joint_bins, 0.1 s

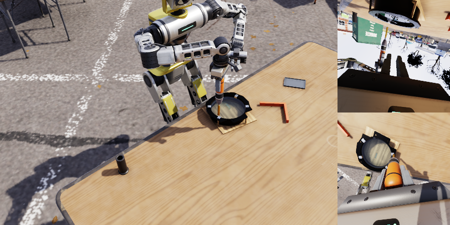R joints 108 30 -96 90 -74 93 35, 468 -114 254, 0 0 -100, 43 -91 0, 36. L joints -25 65 -16 139 -124 -2 -13, 339 123 163, 64 -76 -10, 76 65 -1, 15. Torso joints 368. Base. Camera 1278 -940 1188, -61 40 -68, 61 79 -8

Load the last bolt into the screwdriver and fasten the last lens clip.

127 128 128 129 127 127 128 61 128 128 128 128 128 128 128 35 128 128 128 128
